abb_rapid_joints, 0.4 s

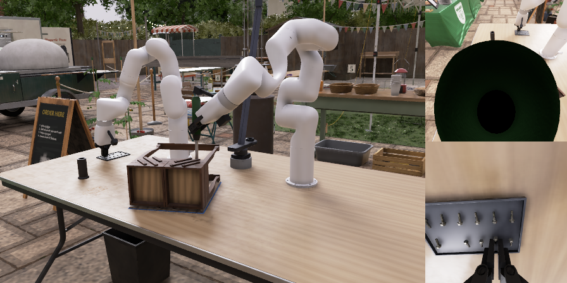R joints -56 8 -7 149 -15 16 -131, 242 -687 31, -2 -15 -99, 99 -13 0, 5. L joints 10 -14 -3 135 58 64 70, 451 121 283, 4 -78 -63, -100 -4 -1, 29. Camera 1466 958 544, -77 -59 -23, -60 80 -3
T_ROB_R: MoveAbsJ [-55.7,7.6,-7.0,149.3,-14.7,16.3,-131.1], vmax, fine, tool0;
T_ROB_R: g_MoveTo 5.4;
T_ROB_L: MoveAbsJ [9.6,-14.4,-2.6,134.8,57.6,64.1,70.0], vmax, fine, tool0;
T_ROB_L: g_MoveTo 29.4;

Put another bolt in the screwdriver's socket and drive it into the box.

T_ROB_R: MoveAbsJ [-60.0,9.6,-2.5,144.9,-1.1,24.1,-143.9], vmax, fine, tool0;
T_ROB_R: g_MoveTo 7.7;
T_ROB_L: MoveAbsJ [9.7,-14.0,-2.4,135.4,57.5,63.5,69.7], vmax, fine, tool0;
T_ROB_L: g_MoveTo 0.0;
